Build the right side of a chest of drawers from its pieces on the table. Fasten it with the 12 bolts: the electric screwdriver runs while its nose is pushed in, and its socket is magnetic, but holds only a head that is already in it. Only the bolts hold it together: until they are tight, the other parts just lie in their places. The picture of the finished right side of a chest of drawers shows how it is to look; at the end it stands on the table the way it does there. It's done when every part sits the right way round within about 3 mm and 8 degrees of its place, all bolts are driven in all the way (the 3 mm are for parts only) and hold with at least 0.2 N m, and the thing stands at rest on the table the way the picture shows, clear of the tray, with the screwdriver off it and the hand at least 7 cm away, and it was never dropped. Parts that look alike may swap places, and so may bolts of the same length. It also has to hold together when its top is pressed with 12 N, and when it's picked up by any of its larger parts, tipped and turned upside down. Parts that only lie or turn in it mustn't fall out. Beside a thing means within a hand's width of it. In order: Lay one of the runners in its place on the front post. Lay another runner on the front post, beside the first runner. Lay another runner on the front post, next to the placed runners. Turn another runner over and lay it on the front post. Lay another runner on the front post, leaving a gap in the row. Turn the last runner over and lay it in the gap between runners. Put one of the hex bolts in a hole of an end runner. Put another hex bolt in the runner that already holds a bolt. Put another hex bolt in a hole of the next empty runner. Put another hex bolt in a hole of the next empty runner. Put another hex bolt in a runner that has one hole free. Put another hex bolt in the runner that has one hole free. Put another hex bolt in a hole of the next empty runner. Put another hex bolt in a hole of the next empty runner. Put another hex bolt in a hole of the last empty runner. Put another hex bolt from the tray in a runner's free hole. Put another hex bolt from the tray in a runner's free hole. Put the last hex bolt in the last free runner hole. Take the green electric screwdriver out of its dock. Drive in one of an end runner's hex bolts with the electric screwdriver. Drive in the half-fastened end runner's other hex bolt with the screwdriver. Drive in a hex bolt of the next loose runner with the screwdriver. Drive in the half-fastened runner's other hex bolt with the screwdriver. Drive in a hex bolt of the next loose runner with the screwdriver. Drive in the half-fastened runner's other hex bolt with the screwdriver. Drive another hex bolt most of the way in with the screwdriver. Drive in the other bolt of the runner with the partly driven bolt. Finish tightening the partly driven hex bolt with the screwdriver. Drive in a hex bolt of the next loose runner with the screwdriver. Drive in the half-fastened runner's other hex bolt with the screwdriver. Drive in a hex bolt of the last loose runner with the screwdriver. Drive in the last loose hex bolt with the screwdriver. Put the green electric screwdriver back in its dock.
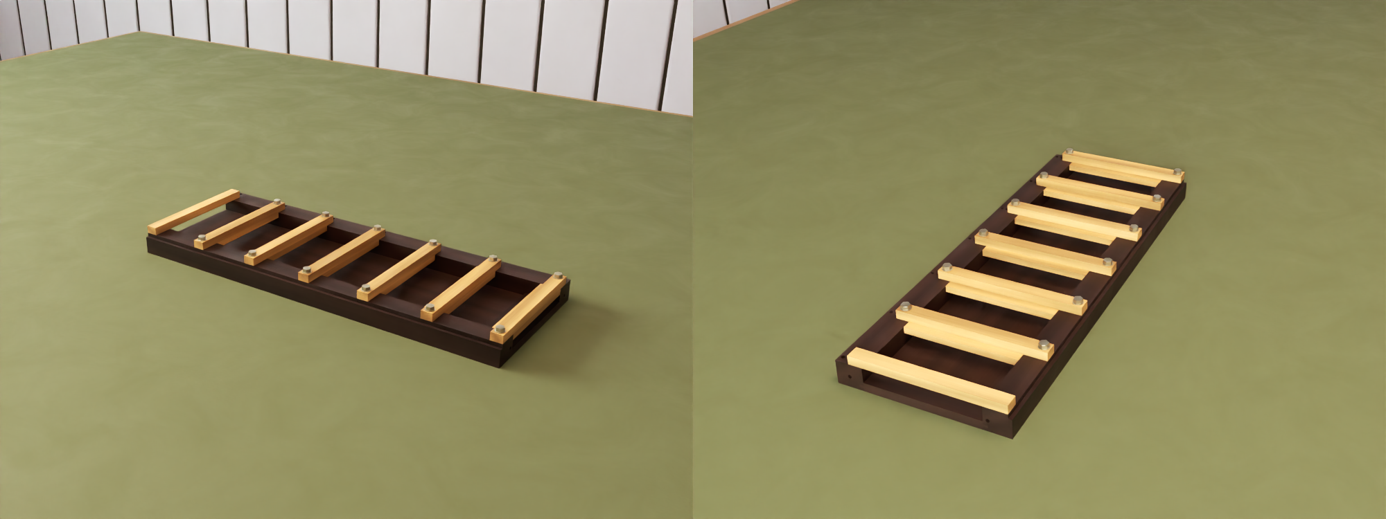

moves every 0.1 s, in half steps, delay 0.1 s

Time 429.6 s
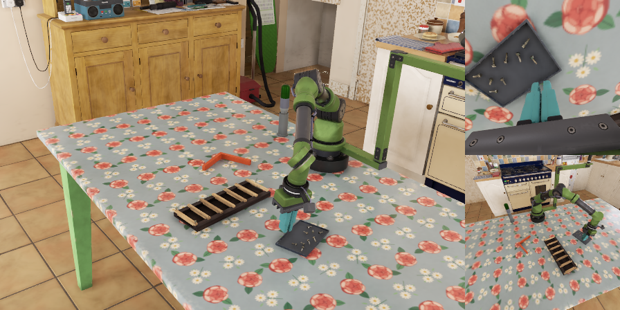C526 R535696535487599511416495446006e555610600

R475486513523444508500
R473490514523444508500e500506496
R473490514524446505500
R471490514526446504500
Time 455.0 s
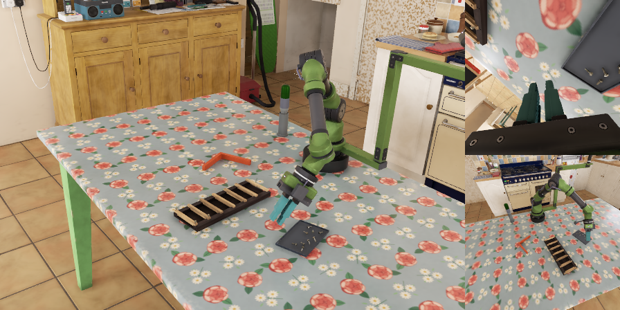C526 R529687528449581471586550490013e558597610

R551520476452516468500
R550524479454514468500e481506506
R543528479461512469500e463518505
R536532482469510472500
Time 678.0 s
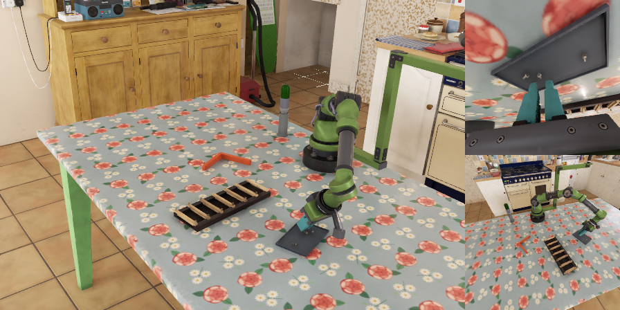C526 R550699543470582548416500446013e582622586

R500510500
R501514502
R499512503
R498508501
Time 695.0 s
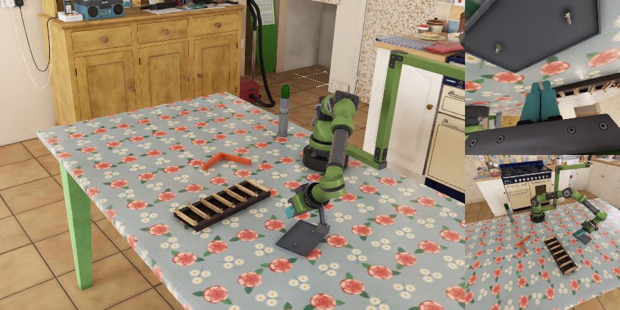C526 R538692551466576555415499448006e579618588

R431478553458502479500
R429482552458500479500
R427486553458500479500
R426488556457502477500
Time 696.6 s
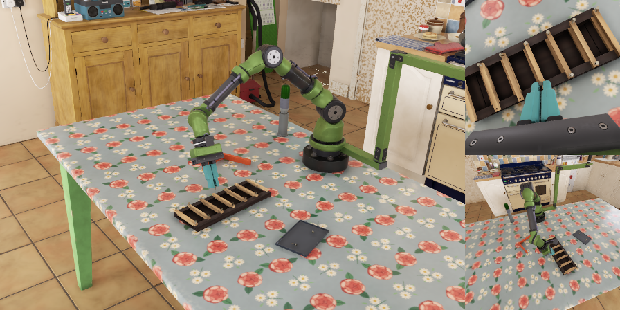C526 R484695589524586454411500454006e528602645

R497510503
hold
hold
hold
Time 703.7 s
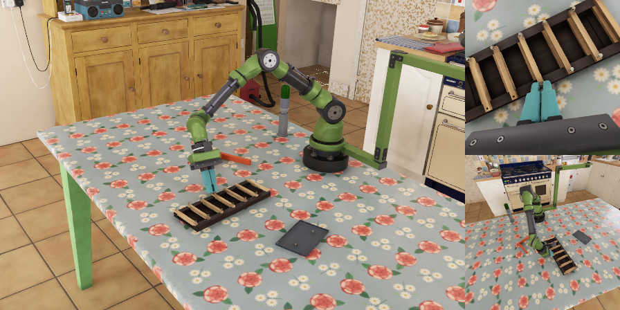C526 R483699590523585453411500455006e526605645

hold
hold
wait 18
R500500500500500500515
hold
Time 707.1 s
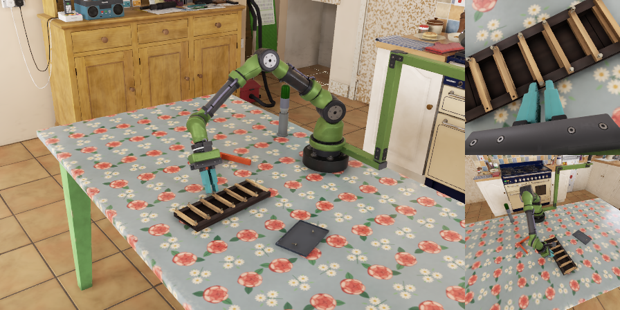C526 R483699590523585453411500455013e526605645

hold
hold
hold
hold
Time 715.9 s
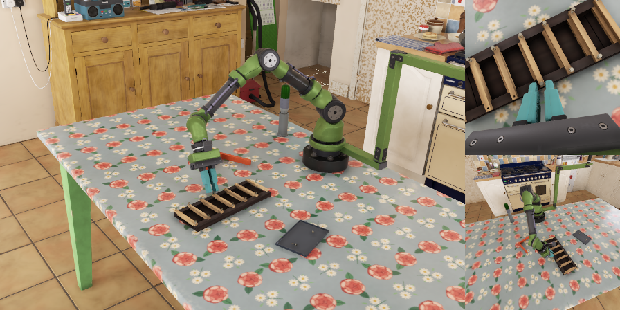C526 R483698590523585453411500455013e526604645

R524458470509496511500
R539456453516494517500
R551460441522492521500
R561468433525490524500
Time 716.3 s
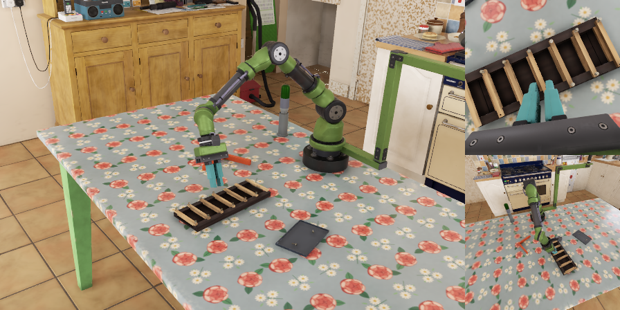C526 R488690584518590460413496451013e534597640

R567478428526488526500
R568486425526488526500
R567492423527488523500
R566496424529490522500
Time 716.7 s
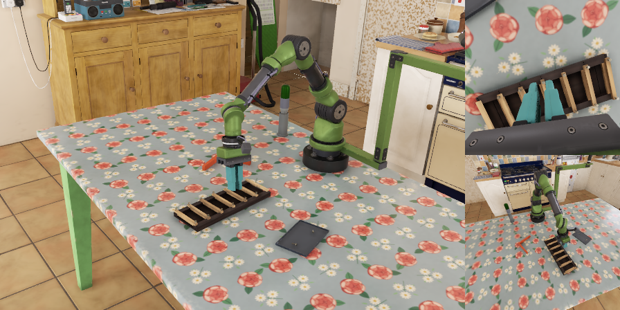C526 R502685569502598479418490443013e549590628

R567500423529490522500
R567504423529488522500
R566508424529488522500
R566514424529488522500
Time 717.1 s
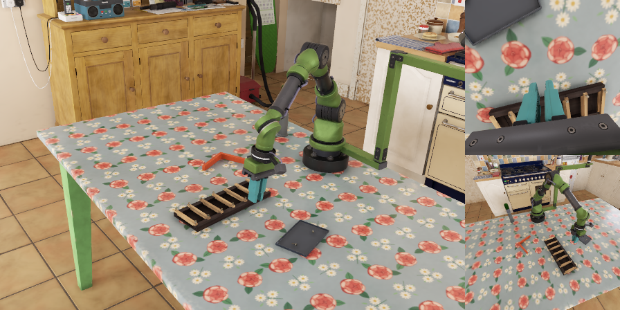C526 R517685553487599500425490434013e561594612

R566518426530488520500
R565526429529490518500
R563534434529490518500
R555540446523492514500
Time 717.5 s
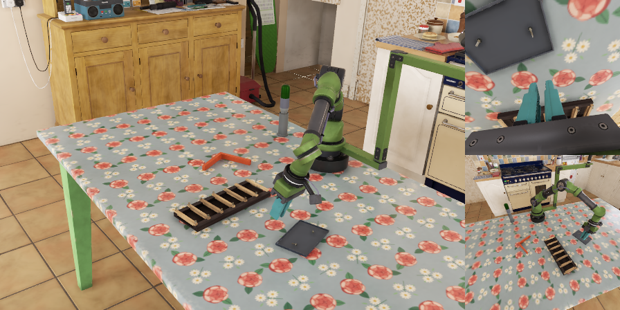C526 R531689537471594520432495426013e572608594

R541540459517494510500
R522534475509496507500
R510528487503498503500
R502518495
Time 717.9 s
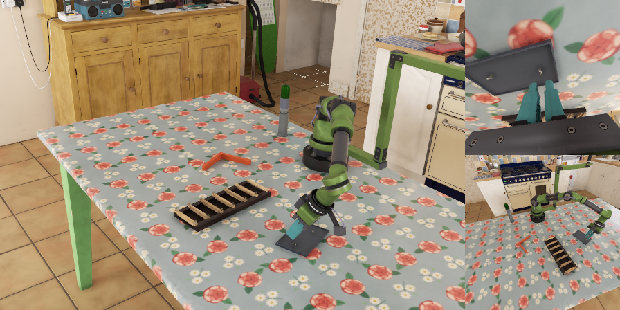C526 R540697528462587531436500423013e579628584

R501512497500500500500
hold
hold
hold
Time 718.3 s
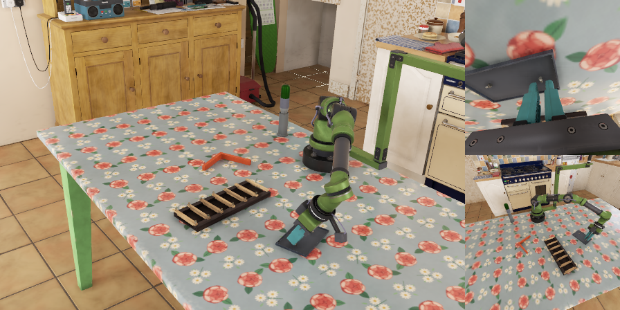C526 R541700527461587532436500423013e579631583

hold
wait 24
R500504500
R500510500500502500500
R500514500
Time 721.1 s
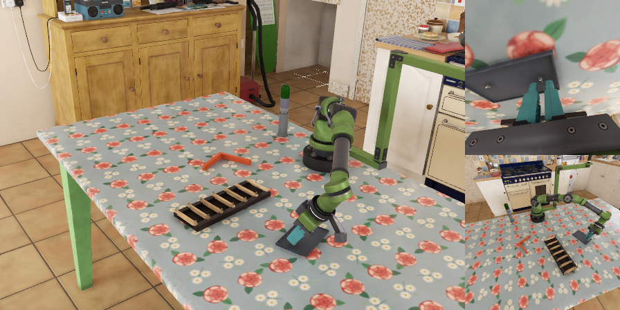C526 R541700527461587532436500423013e579631583

R498512501
R500508500
hold
hold
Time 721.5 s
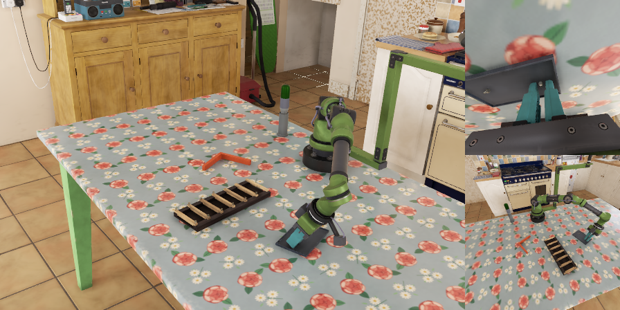C526 R540702527462587532436500423013e578632582

R500500500500500500487
hold
hold
hold
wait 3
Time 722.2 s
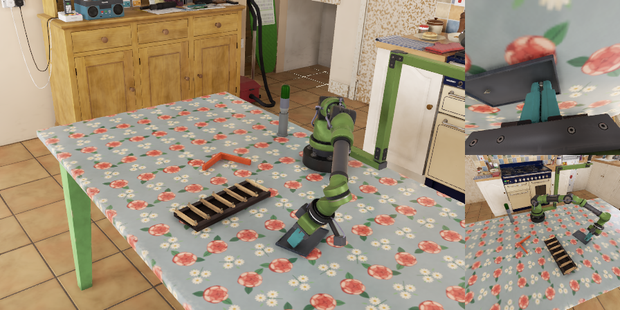C526 R540702527462587532436500423006e579633582

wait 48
R500494500500498500500
R500488500500494500500
R500486500500484500500
R499488498500476500500
R499496498500474500500
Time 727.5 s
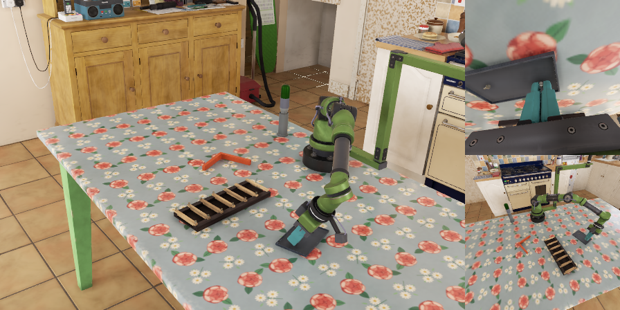C526 R540701527460587530440500420006e579629583

R499504498502476499500
R499508498500482500500
R500510500500488500500
R500510500500494500500e494498502
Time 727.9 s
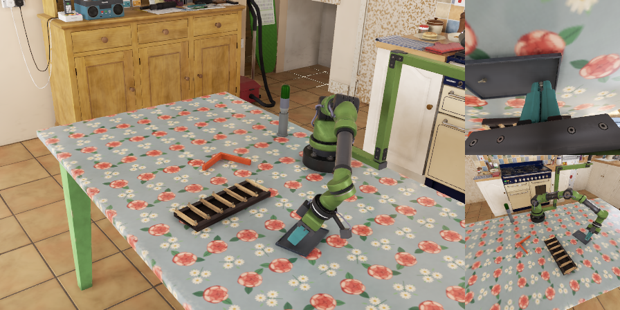C526 R540701527456587523454500411006e581623585

R500508500501498502514
R498504501501500502507
R500502500500500500500
hold
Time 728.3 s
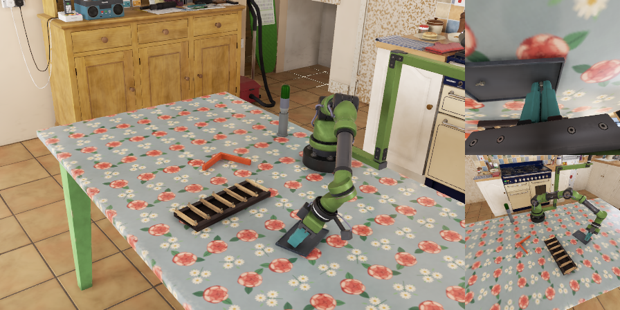C526 R540702527454586522457500410006e580623585

hold
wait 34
R500500500501500502500
R500498500504500509500
R499496498510500518500
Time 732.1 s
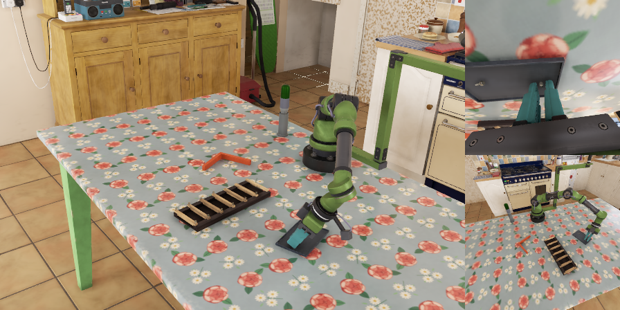C526 R540702527454586522457500410013e580623585

R499494498515502530500
R502496499518504538500
R504500500516502532500
R502502499511502521487
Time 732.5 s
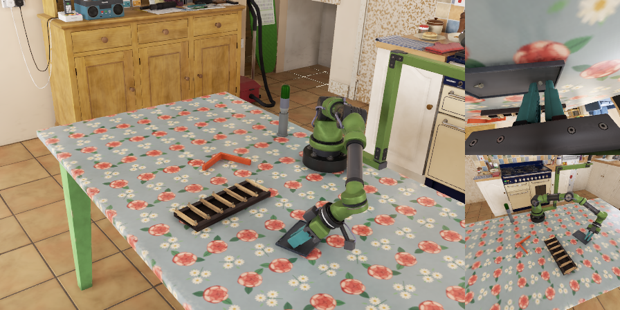C526 R540702527441575529456500410013e587634582

R500500500505500511500
R500502500502500504500
hold
R500502500
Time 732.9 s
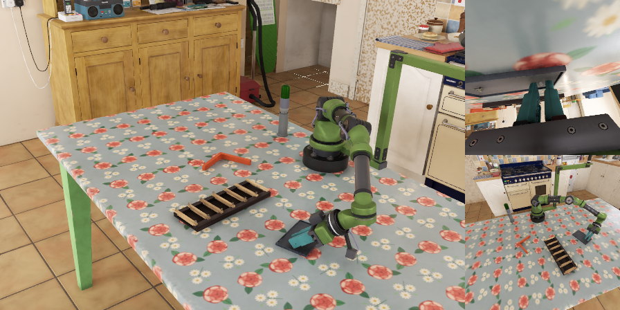C526 R541702527431564534455500410007e589641580

hold
hold
hold
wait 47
R499494503e492488501
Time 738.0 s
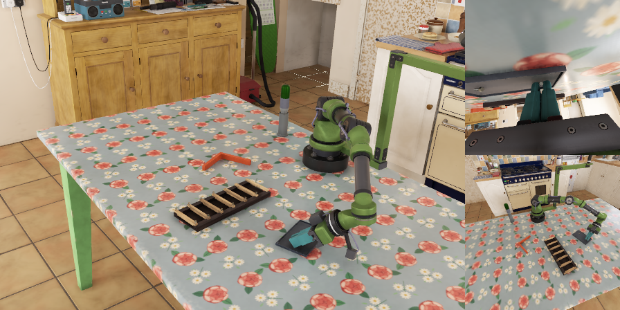C526 R541702527431564534455500411006e589641580

R498484505499500498500
R490470513493502494500e485440511
R484460524489502489500
R472454540484502483500
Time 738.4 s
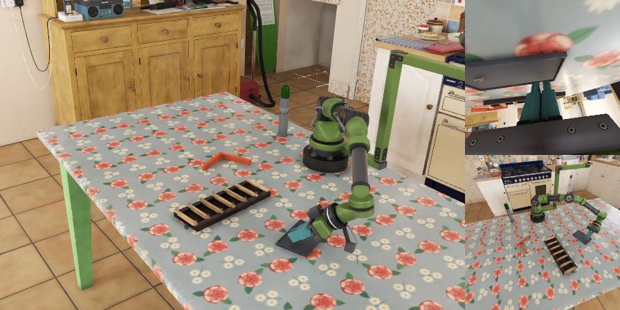C526 R539697529433567533455499411006e588634582

R461456556479504476500
R454462565475506472500
R450470571472508471500
R449478574471508469500
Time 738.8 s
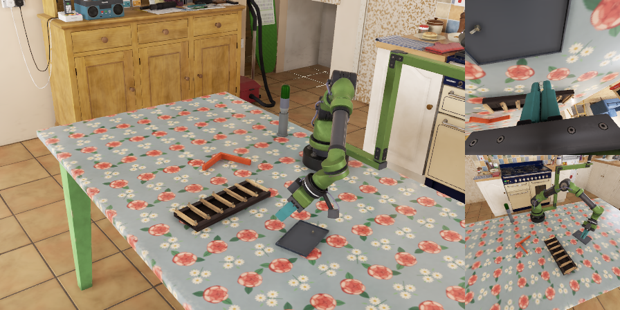C526 R530688541448582522452492413006e579608593

R450482576473508468500
R450484576475508467500
R449488574474508465500
R450492576472508466500
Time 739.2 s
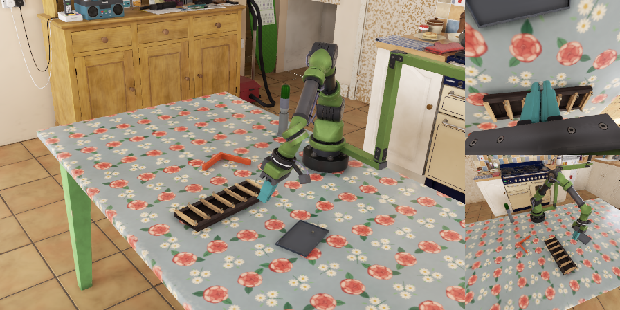C526 R519684557470595506444488418006e567591612

R449496578474508465500
R449498580476508465500
R449502580476508465500
R451508579476510465500
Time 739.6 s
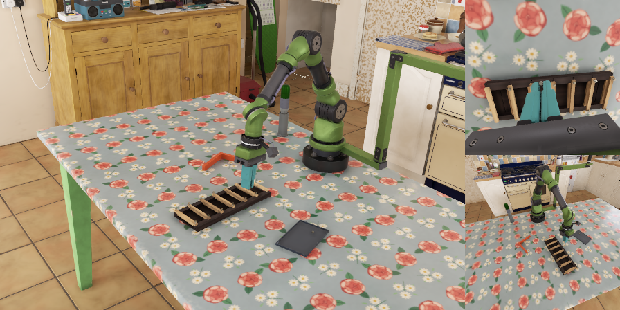C526 R508684574496599489436489424006e556586628

R452516577476508465500
R453522572478508464500
R454528570479508466500
R462534558483506470500
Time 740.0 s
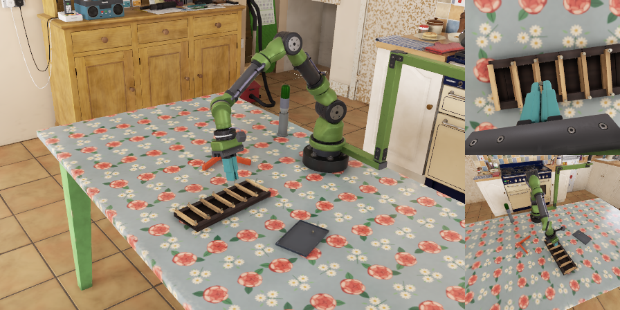C526 R498687589521594471428495430006e542590641

R471538543488504477500
R482534525493502488500
R490528513496502495500
R496520506499500498500
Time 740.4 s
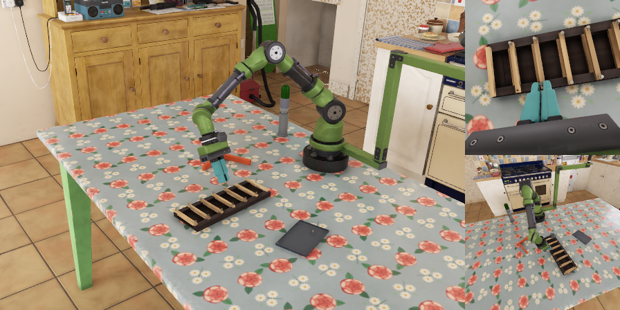C526 R492694597533587463426499433006e530599647

R497512503
R498506501
hold
hold
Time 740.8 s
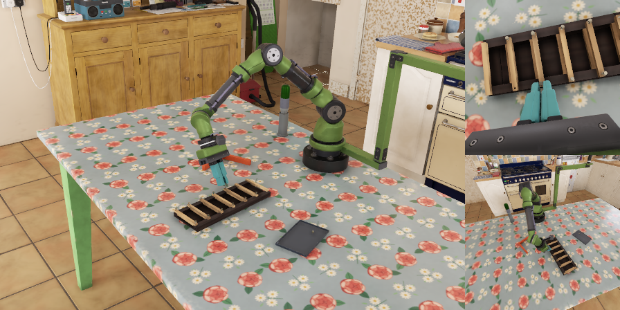C526 R492697598533587463426500433006e529601647

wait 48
R500504500
R502508499
R502510499
R500510500
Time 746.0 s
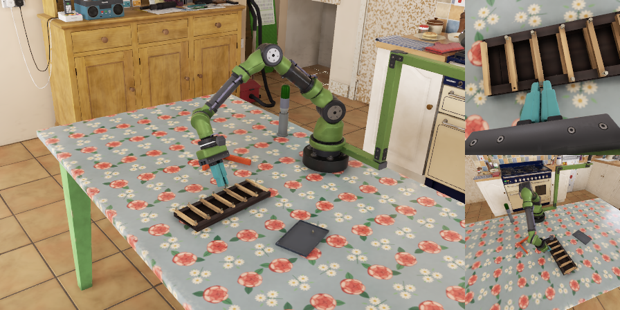C526 R492698598533587463426500433006e528601647

hold
hold
hold
hold
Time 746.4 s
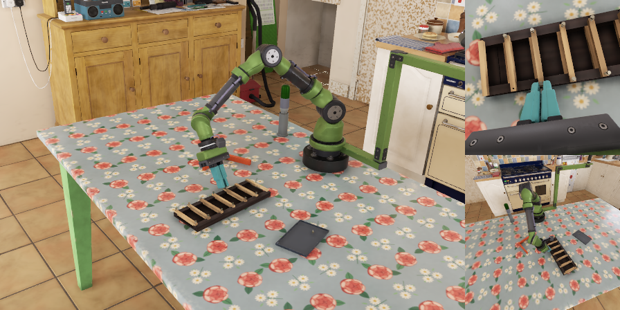C526 R492699598533587463426500433006e528602647

hold
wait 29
R499500498
R499502498
R499504498
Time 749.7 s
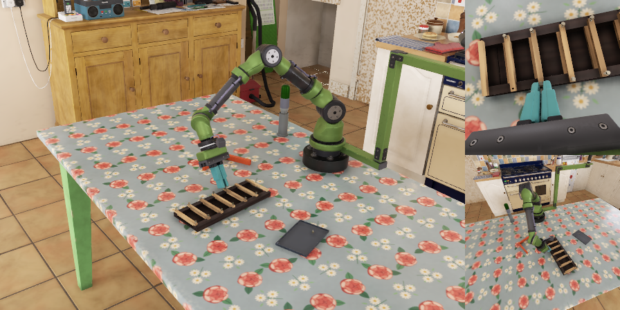C526 R492699598533587463426500433006e528602647

R500504500
R500504500
hold
hold
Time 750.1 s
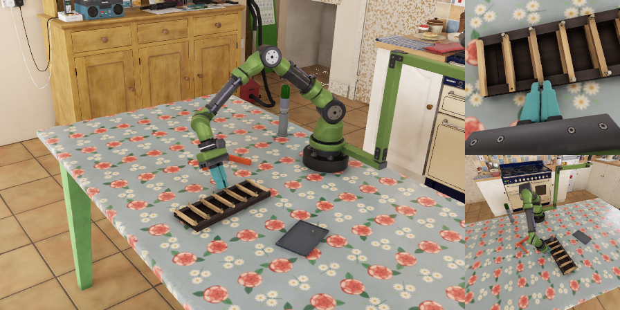C526 R492700598533587463426500433006e527602647

hold
hold
hold
hold
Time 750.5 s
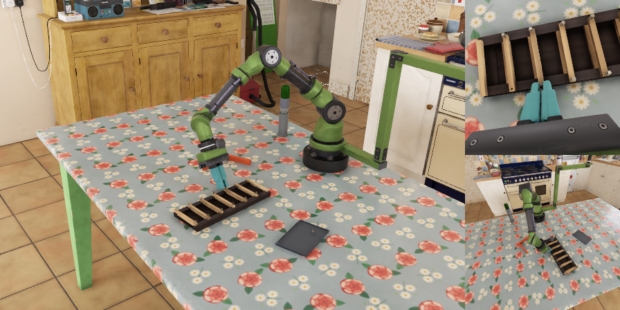C526 R492700598533587463426500433006e527602647

hold
hold
hold
hold
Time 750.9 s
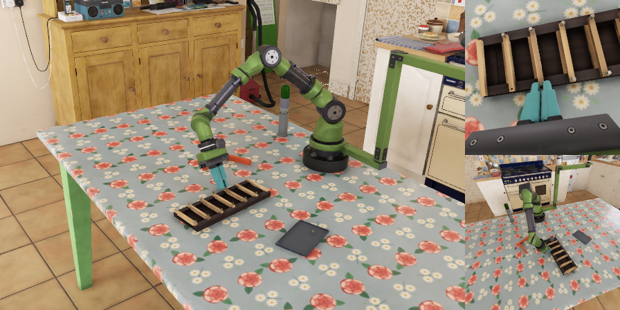C526 R492700598533587463426500433006e527602647

hold
hold
hold
R500500500
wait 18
R501500502
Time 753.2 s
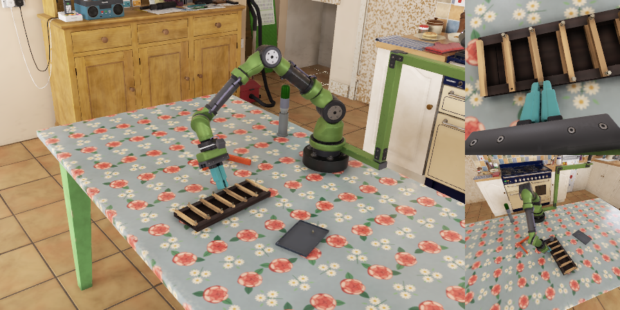C526 R492700598533587463426500433006e527602647

hold
hold
hold
hold
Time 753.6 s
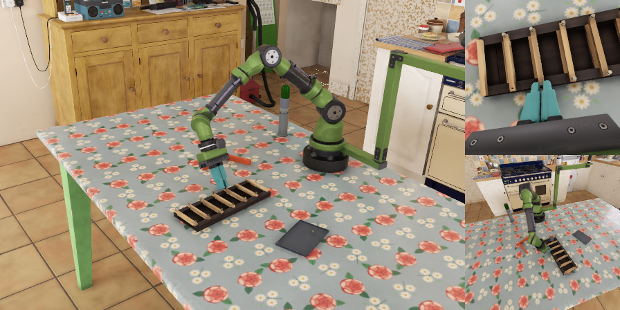C526 R492700598533587463426500433006e527602647

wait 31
R500500500500500500514
hold
R500500500500500500507
hold
hold
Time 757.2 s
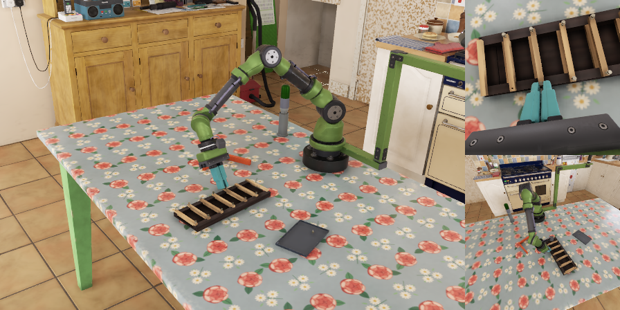C526 R492700598533587463426500433010e527602647

hold
hold
hold
hold
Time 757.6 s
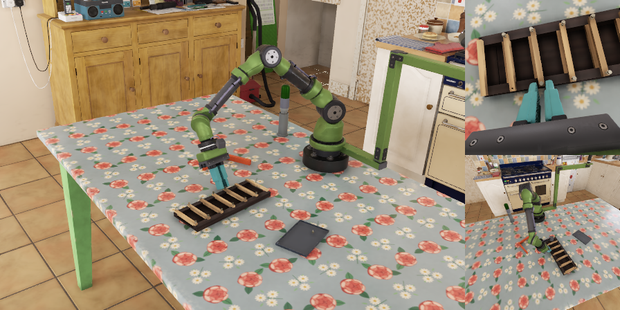C526 R492700598533587463426500433013e527602647

hold
hold
hold
hold
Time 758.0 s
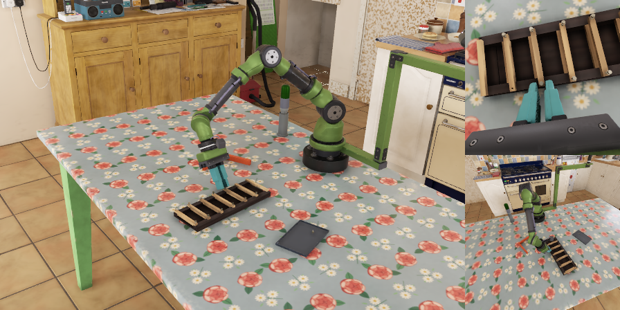C526 R492700598533587463426500433013e527602647

hold
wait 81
R500498500
R502490499
R505480496502502499500
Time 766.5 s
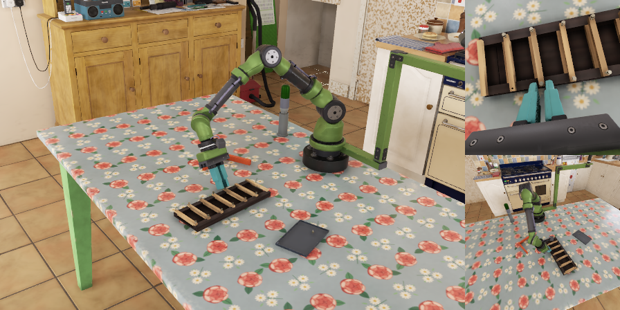C526 R492699598533587463426500433013e528602647

R514468487508504499500
R526460478515508500500
R542460465522514500500
R555464455529518501500
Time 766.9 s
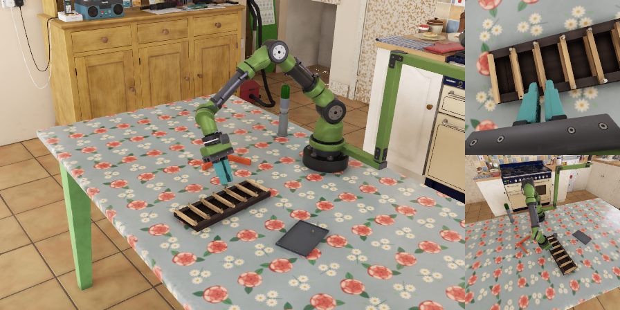C526 R496692595532589468423505436013e532597644

R562472447533520501500
R566480441536522502500e551480450
R570486440535522505500
R572490439535522505500
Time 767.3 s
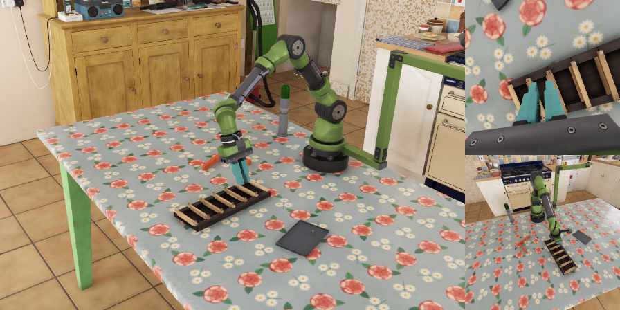C526 R510687583527595487414517452013e544591634

R573492441535524505500
R571496442534524507500
R569498442533524510500
R567500443533524512500
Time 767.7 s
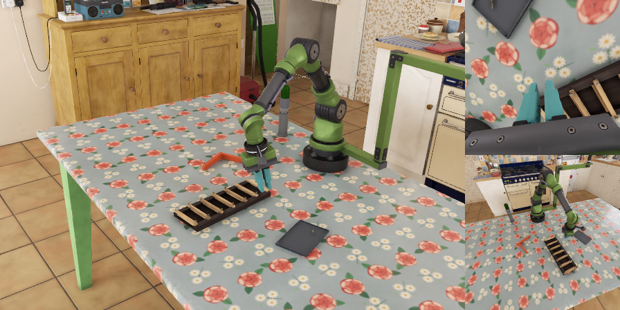C526 R525685571521597507407522472013e553591622

R566504441533524512500
R566510441531524513500
R568516441530522515500
R568520441529522516500
